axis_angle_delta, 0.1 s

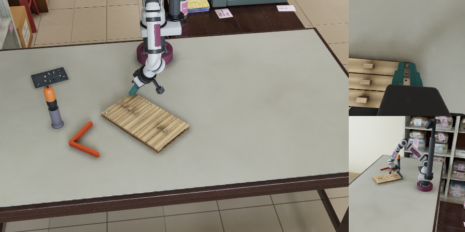R 292 -115 35, -41 -38 -83, -67 75 -1, 10. Camera 1654 -99 1130, -73 8 -67, 12 99 -1

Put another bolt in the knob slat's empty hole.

position: 0.2 0.1 0.2
